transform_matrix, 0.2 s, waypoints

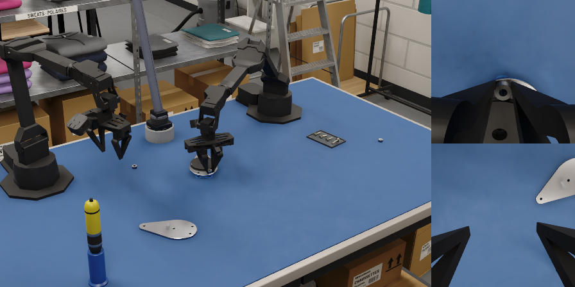R 360 -360 203, 0 6 -100, 97 26 1, 66. L 327 -15 28, 1 0 -100, -21 -98 0, 15. Camera 1790 -1032 1016, -73 52 -45, 58 82 1
right matrix: -0.259 0.966 -0.005 0.360 0.964 0.258 0.058 -0.360 0.057 0.010 -0.998 0.203; gripper: 0.066
left matrix: 0.978 -0.207 0.009 0.327 -0.207 -0.978 -0.002 -0.015 0.010 0.000 -1.000 0.028; gripper: 0.015

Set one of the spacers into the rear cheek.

right matrix: -0.260 0.965 -0.012 0.361 0.964 0.261 0.054 -0.360 0.055 0.003 -0.998 0.203
left matrix: 0.978 -0.207 0.009 0.327 -0.207 -0.978 -0.002 -0.015 0.010 0.000 -1.000 0.027; gripper: 0.026
